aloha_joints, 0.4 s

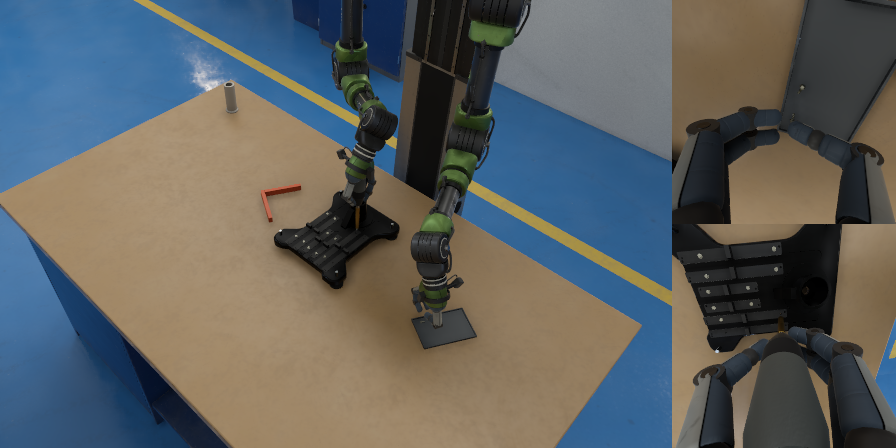R joints -55 -4 110 -30 -84 -129, 344 61 182, -5 -3 -100, -100 -1 5, 19, tips 0 -22 144, 12 13 146, -12 14 147. L joints 22 0 82 -23 -63 -130, 431 385 34, -10 -17 -98, 40 89 -20, 6, tips 0 12 129, 12 -11 130, -12 -11 131. Torso joints 748. Base. Camera 1298 857 1330, -52 -48 -71, -69 72 2
[0.384, -0.004, 1.430, -0.394, -1.092, -2.263, 0.05, 0.000, 0.012, 0.129, 0.012, -0.011, 0.130, -0.012, -0.011, 0.131, -0.957, -0.070, 1.915, -0.532, -1.460, -2.248, 0.15, 0.000, -0.022, 0.144, 0.012, 0.013, 0.146, -0.012, 0.014, 0.147, 0.748, 0.000, 0.000, 0.000]

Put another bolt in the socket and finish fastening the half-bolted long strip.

[0.434, 0.055, 1.326, -0.341, -1.080, -2.256, 0.05, 0.000, 0.012, 0.129, 0.012, -0.011, 0.130, -0.012, -0.011, 0.131, -0.958, -0.076, 1.904, -0.532, -1.446, -2.238, 0.03, 0.000, 0.000, 0.134, 0.012, -0.004, 0.138, -0.012, -0.007, 0.138, 0.748, 0.000, 0.000, 0.000]
